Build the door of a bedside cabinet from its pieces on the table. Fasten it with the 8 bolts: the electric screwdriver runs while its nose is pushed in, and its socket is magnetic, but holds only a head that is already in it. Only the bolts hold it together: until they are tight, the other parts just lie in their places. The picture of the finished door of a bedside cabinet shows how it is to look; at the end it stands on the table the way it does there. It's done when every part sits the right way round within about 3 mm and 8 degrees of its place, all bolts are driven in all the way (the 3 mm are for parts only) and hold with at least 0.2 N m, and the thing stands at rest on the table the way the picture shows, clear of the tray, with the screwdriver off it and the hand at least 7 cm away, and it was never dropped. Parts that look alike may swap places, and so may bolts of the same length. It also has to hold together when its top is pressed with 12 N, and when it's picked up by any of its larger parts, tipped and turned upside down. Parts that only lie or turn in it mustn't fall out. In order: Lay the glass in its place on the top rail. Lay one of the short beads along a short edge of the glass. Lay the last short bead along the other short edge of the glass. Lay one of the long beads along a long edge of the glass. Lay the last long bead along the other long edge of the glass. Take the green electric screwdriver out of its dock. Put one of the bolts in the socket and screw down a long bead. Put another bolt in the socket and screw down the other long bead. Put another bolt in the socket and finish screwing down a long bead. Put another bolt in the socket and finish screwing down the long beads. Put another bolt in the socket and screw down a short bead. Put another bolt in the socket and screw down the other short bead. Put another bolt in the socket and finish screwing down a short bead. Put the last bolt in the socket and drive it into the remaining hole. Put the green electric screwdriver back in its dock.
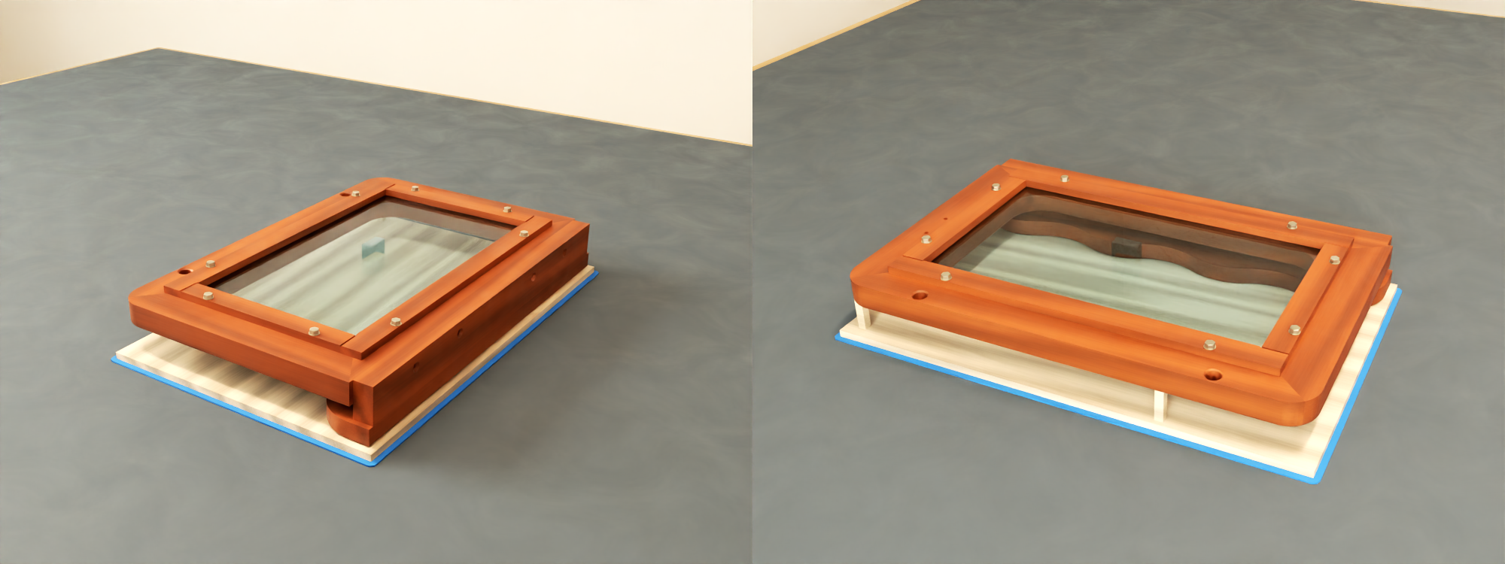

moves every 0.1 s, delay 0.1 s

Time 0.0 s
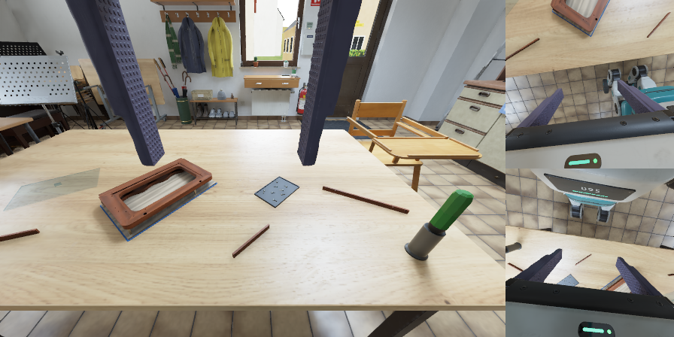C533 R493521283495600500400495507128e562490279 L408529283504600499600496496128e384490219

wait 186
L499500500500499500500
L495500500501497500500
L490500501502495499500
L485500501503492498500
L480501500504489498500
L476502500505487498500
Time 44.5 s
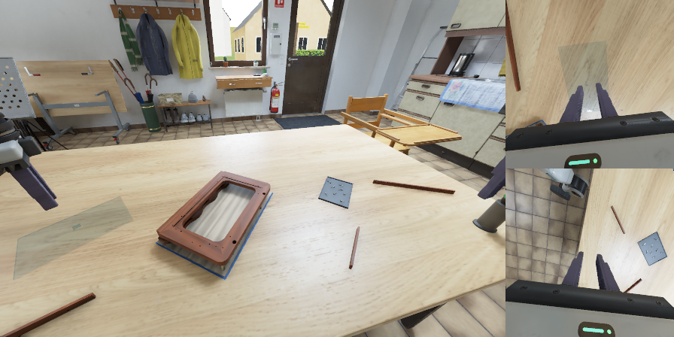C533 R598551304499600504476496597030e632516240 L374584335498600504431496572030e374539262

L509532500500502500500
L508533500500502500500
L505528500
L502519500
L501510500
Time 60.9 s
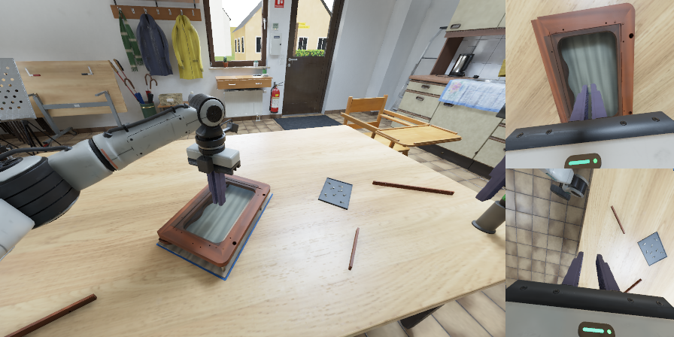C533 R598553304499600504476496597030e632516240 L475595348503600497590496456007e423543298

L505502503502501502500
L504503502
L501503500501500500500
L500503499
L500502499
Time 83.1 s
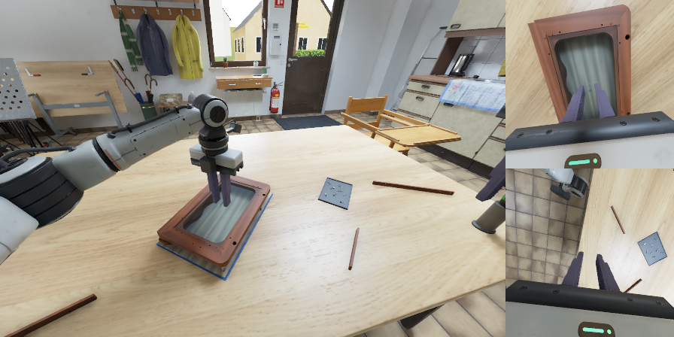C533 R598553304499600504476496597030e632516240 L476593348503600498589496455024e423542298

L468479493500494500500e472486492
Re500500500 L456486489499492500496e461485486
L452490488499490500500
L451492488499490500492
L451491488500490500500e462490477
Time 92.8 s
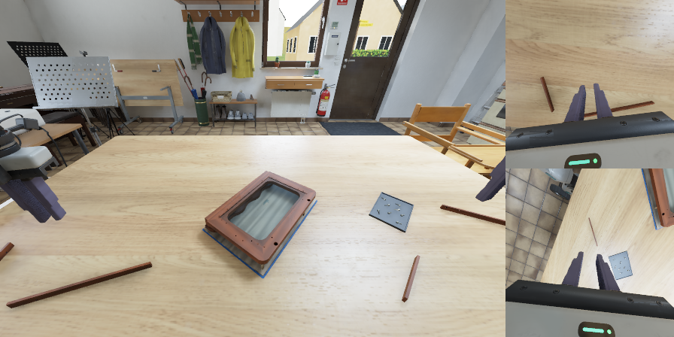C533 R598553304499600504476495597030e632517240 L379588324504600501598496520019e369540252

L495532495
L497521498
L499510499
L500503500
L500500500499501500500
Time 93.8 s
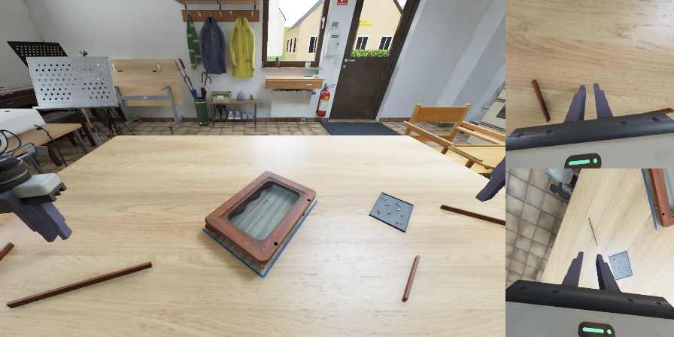C533 R598553304499600504476496597030e632517240 L377601322504600500598496520019e368543249

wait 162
L496496498
L491490495
L481483490
L471477485
L463479482
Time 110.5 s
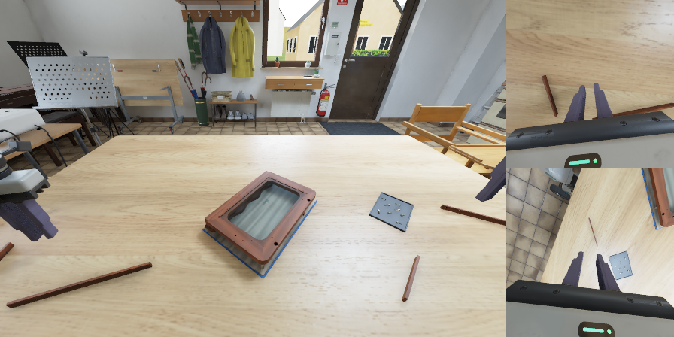C533 R598553304499600504476496597030e632517240 L369594318504600500598496520019e366542245

L458486480
L457496479
L458505480
L467517484
L479526489
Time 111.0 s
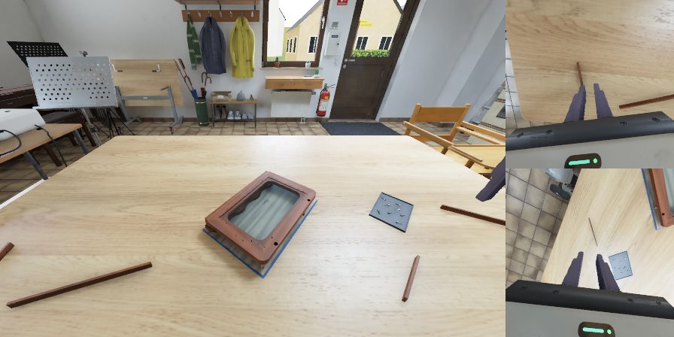C533 R598553304499600504476495597030e632517240 L347594307504600500598496520019e364542237

L490526494
L497520498500499500500
L500511500
L500504500
hold
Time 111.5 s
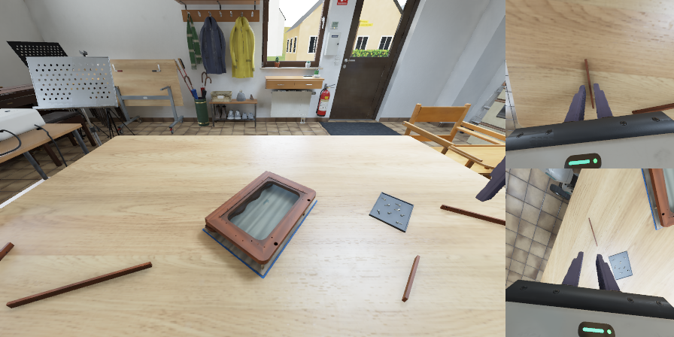C533 R598553304499600504476495597030e632517240 L344603306504600500598496520019e364543234

hold
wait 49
L500503501
L501505501
L501506500
L500506500
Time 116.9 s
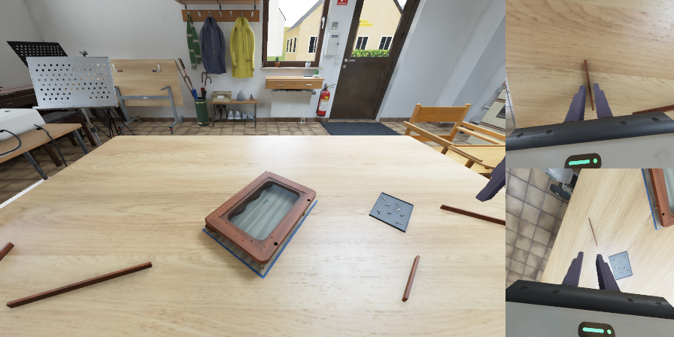C533 R598553304499600504476496597030e632517240 L344605306504600500598496520019e364543234

L500505500
L500505500
L500506500
L499506500
L498505500
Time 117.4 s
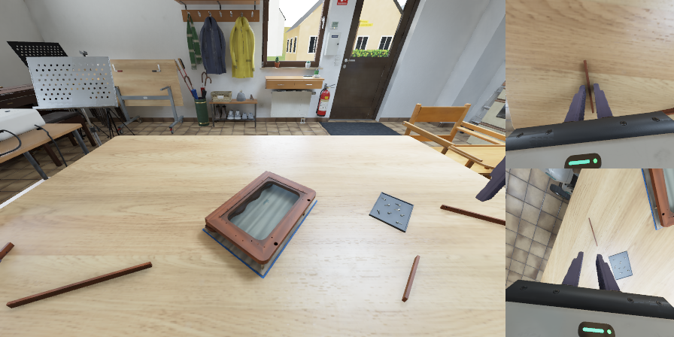C533 R598553304499600504476496597030e632517240 L344608306504600500598496520019e364543234

L498503500
L498501499
L497500499
L496499499
L496498499
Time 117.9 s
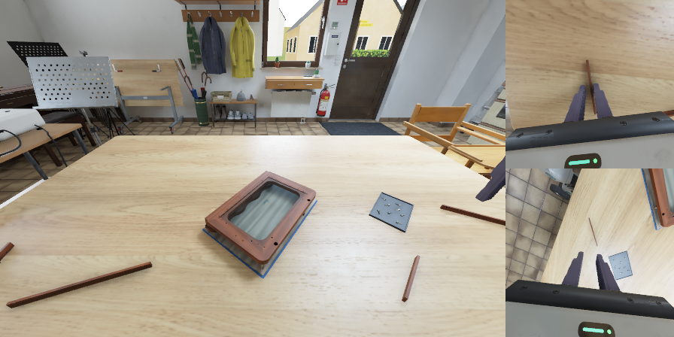C533 R598553304499600504476496597030e632517240 L342608306504600500598496521019e364544234

L496497499
L496497499
L496498499
L496499499500500500515
L498500500
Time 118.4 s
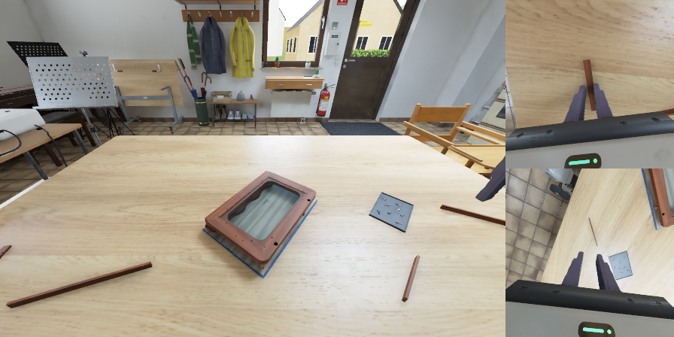C533 R598553304499600504476495597030e632517240 L340607305504600500598496520019e364543235

L501501501
L503501501
L503502500
L502502500
L501503500
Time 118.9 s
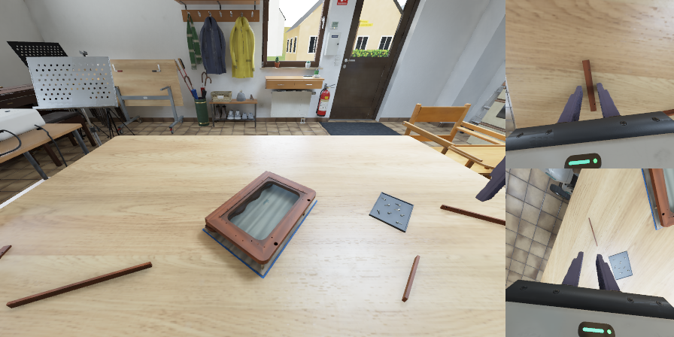C533 R598553304499600504476496597030e632517240 L341608305504600500598496520034e364543235

L501504500
L501504500
L500503500
L500503500
L500503500
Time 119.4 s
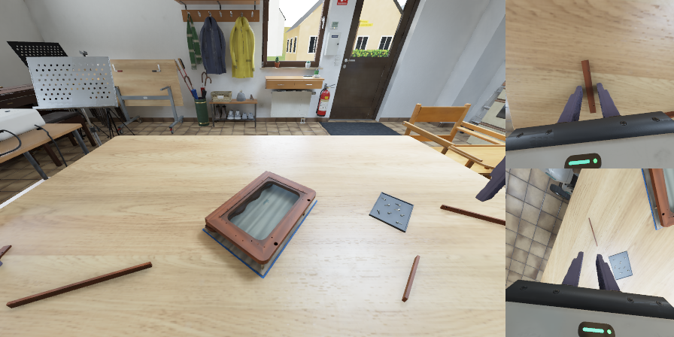C533 R598553304499600504476495597030e632517240 L341610305504600500598496521034e364544234

L500503500
L500503500
L500500500
hold
hold
hold
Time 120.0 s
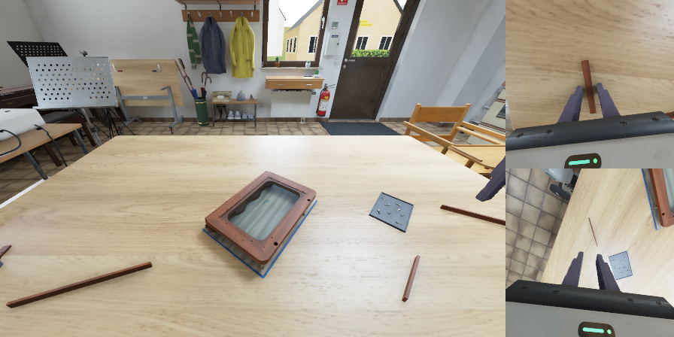C533 R598553304499600504476496597030e632517240 L341610305504600500598496520034e364544234

hold
hold
L500500500500500500476
hold
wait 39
L500495500
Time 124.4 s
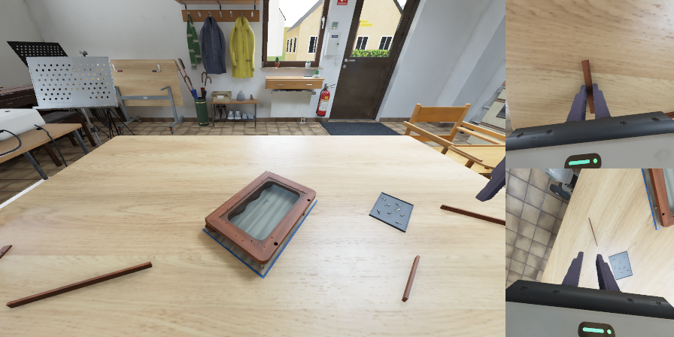C533 R598553304499600504476496597030e632517240 L341610305504600500598496520015e364544234

L500487500
L500478500
L500471501
L505470501500502500500
L511472501500505500500
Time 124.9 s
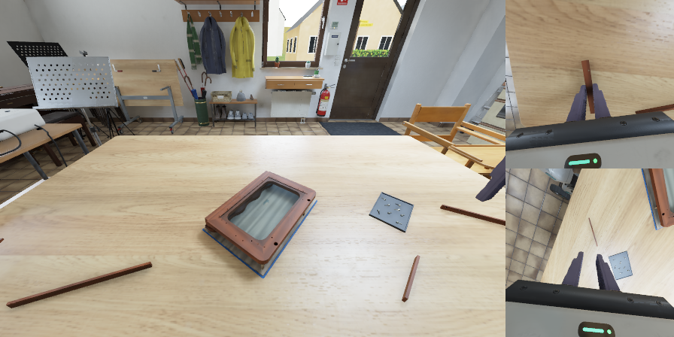C533 R598553304499600504476496597030e632517240 L342599306504600500598496520015e364542235

L521478503499511500500
L533487505499517500500
L543492507500520500500
L548494507500523500500
L550494507500524499500
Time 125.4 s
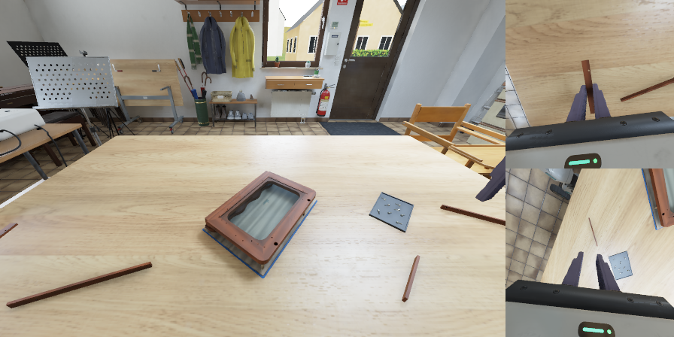C533 R598553304499600504476496597030e632517240 L359590308503600499600497491015e364542236

L551495507499524499500
L552496507499525499500
L552497507500524499500e504497518
L551498509500524499500
L551499510500525499500
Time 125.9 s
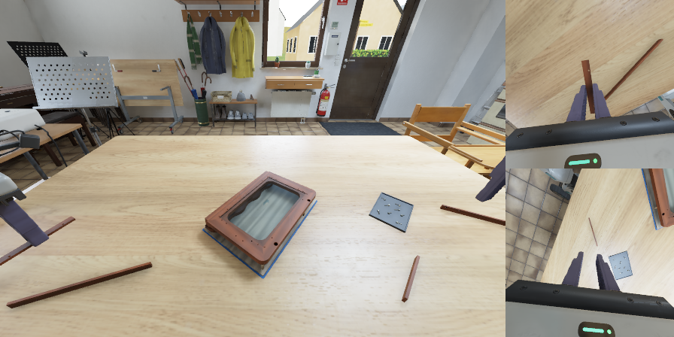C533 R598553304499600504476495597030e632517240 L387589313502600497585497447015e367543246

L551499512500525499500
L551499513500524499500e513497532
Re499502501 L551500512500524500500
L551500511500524500500e518498533
Re499502500 L551500509500524499500
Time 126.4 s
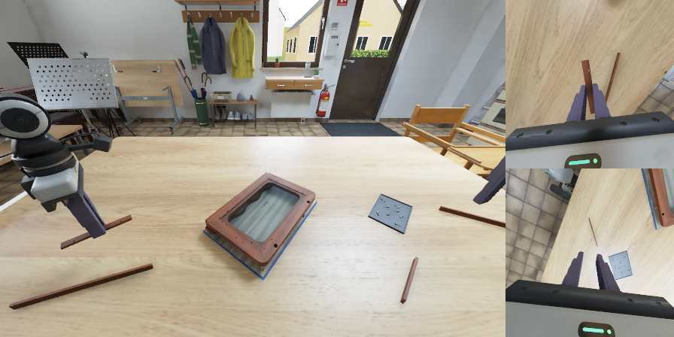C533 R599554304499600504476496597030e633517240 L416588320500600496550496413015e375542264

L551499507501523499500e522496530
L551502505500523500500
L552500505500524499500
L551502503500524499500e528497528
Re500502500 L551502501500524499500e529488525
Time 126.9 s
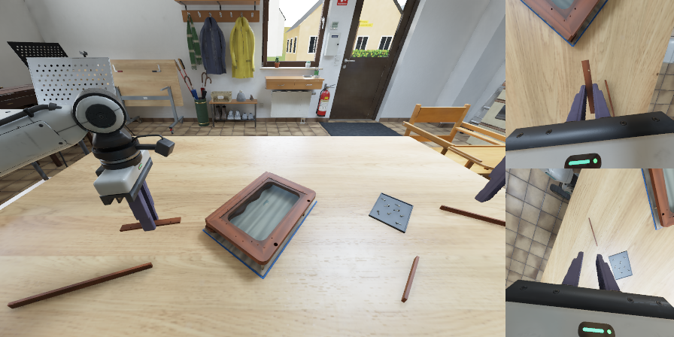C533 R598554304499600504476496597030e633517239 L446589324499600496506496400015e390541281

L552503501500525500500
L552503502500525500500
L552502503501524499500
L551505504501524499500e539498519
L549506506500523499500
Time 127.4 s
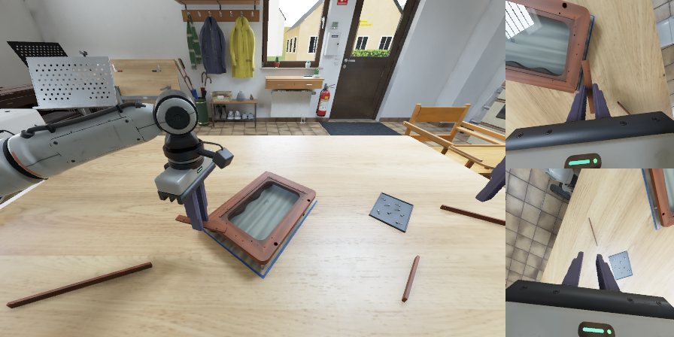C533 R598553304499600504476496597030e632517240 L476590325497600496459496409015e412538294

L546507506500521499500
L533511505501515499500
L515515503501507499500
L503513501
L500506500
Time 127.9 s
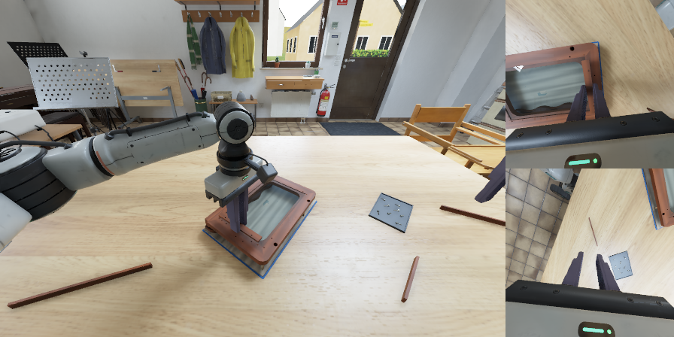C533 R598553304499600504476496597030e632517240 L494596327497600497435496424015e424541298

L500501500500500500500
hold
hold
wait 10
L500501500
L499503501
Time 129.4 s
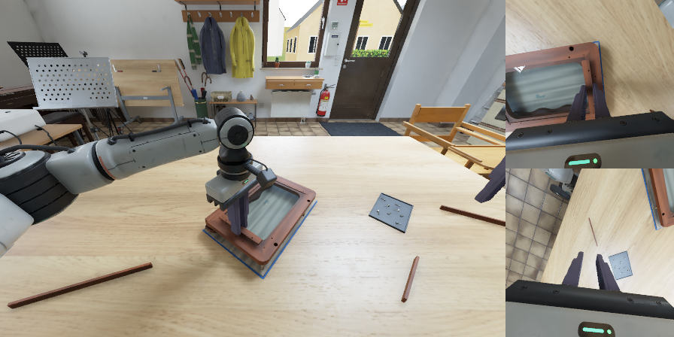C533 R598553304499600504476495597030e632517240 L494597327497600497435496424015e424541298

L499505501
L500504500
L500503500
L500502500
L500502500
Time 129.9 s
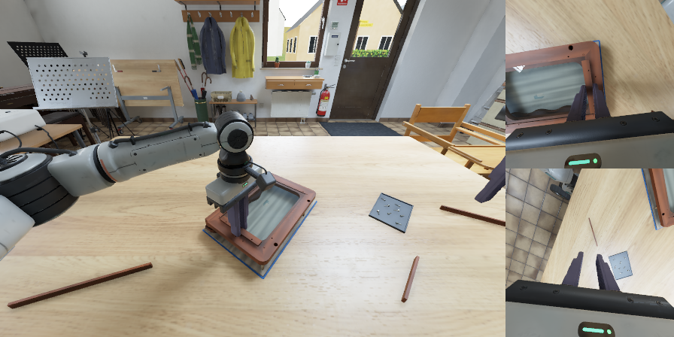C533 R598553304499600504476496597030e632517240 L494599328497600497435496424015e424542298

L500502500
L500502500
L500502500
L500502500
L500503500
L500505500
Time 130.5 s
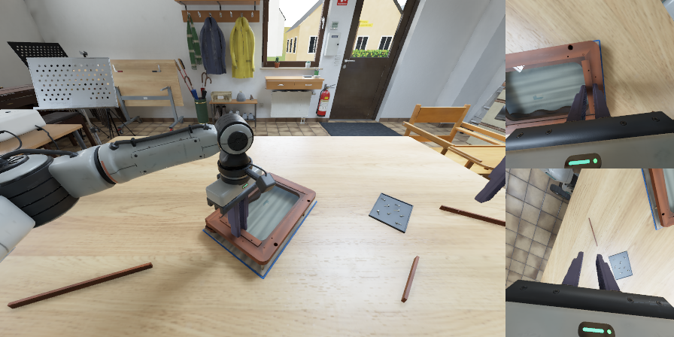C533 R598553304499600504476495597030e632517240 L494599328497600497435496424015e424543298

L500500500
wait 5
L500500500500500500515
L500500500500500500510
hold
hold
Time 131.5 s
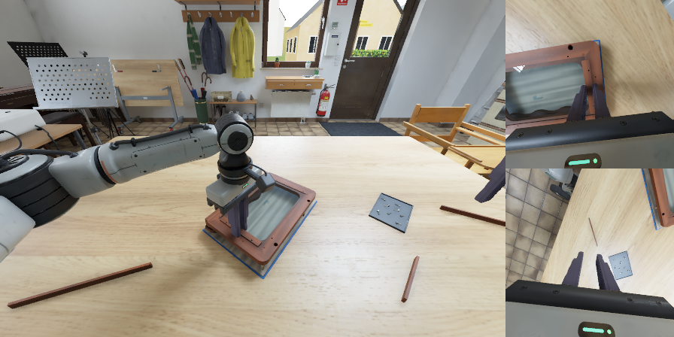C533 R598553304499600504476495597030e632517240 L494599328497600497435496424015e424543298

hold
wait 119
R500501500 L500499500
R498506500500498500500 L500492500
R496514500500495500490 L499485500
R493527501500490500500 L492479497500498500500
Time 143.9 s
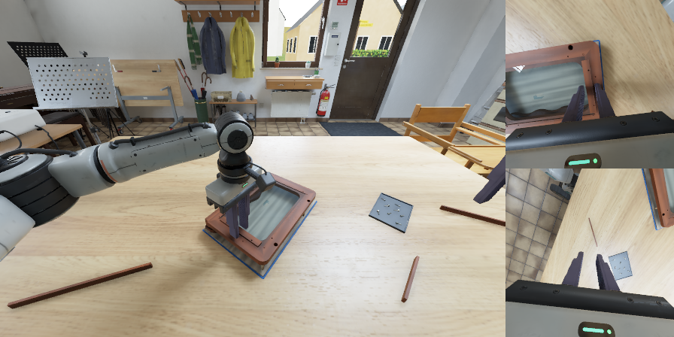C533 R598555304499600504474495596030e633519240 L493597328497600497435496424025e424541298

R490539501500486500489 L482476495500495500500
R488546500500485500500 L470477493500491500500
R487549500500484501500 L460481490500488500500e463482485
R487550501500484501500e503511500 L453485490500486500500
R487549501501485501500 L452486492499486500500
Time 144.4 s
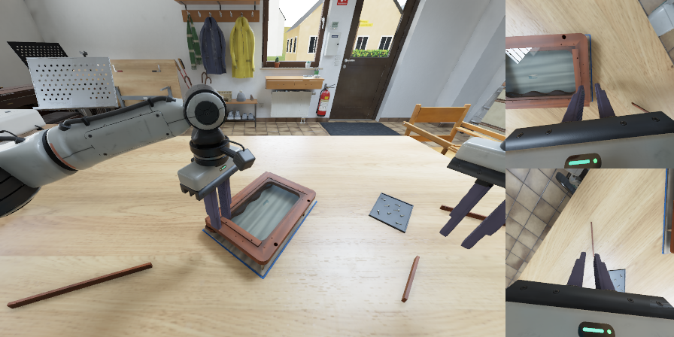C533 R591578303497600503449496586019e635526240 L478585324498600498448497415025e407533292

R490544500501488500500 L451487496499486501500
R494540499500493500500e502516503 L451489500499485501500
R497530500500497501500 L451490502499486500500
R499521500 L450491503499486500500e472498476
R500510500501500500500 L450492500500486501500
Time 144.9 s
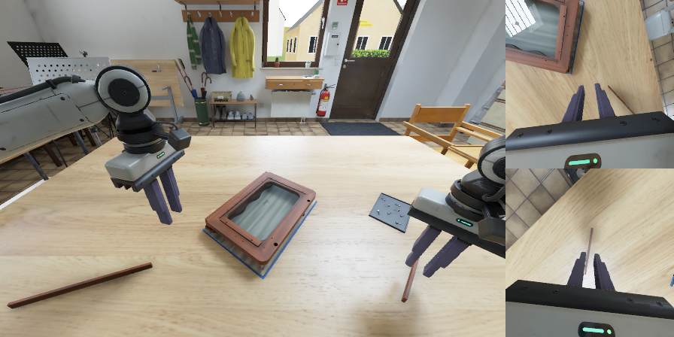C533 R587600303496600503436496577019e636532242 L450579323499600497473496404025e388533279

R500503500 L450494495500487501500
L450495489500487501500
L451495484500487501500
L454496480500487500500
L456498477499487500500
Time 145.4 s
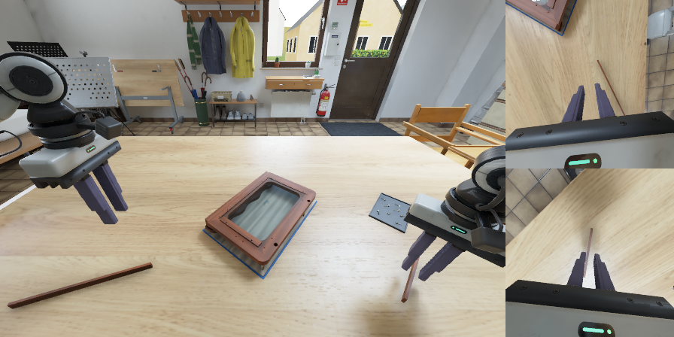C533 R587602303496600504436495577019e636532241 L422575318500600497499497400025e374535261

L459500475499488501500
L463501474499489501500
L472501479499491500500
L482501487500494500500
L492501494500497501500
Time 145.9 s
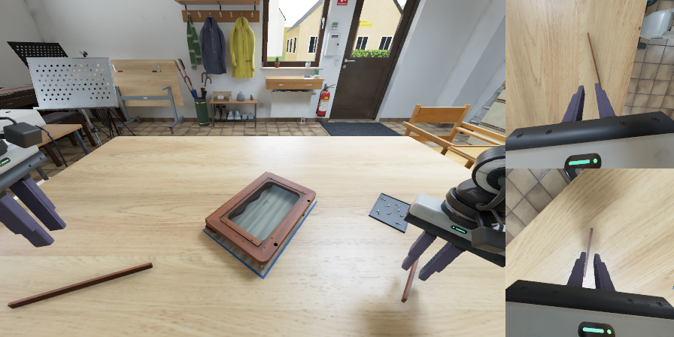C533 R587602303496600504436495577019e636532241 L402576305501600496520496402025e366538243

L498500498
hold
hold
hold
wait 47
R501502499
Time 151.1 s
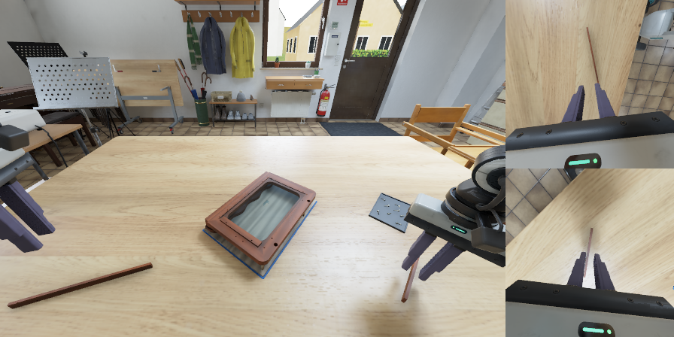C533 R587602303497600504436495577019e636532241 L400576304500600496521496402025e366538243

R502504498
R503505498
R502506499
R500506500
R499506500
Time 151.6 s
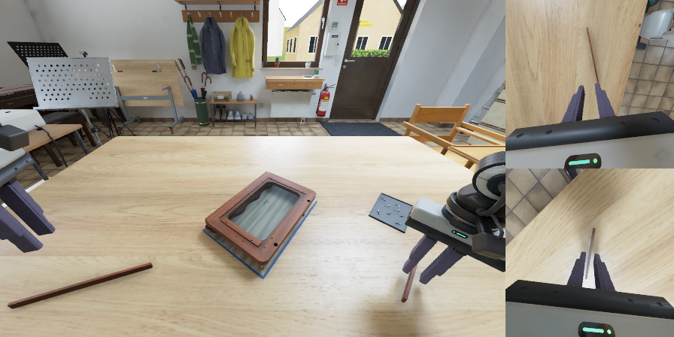C533 R588605302496600504436495577019e636534240 L400576304500600496521496402025e366538243

R500505500
R500505500
R500505500
R501505499
R501504498
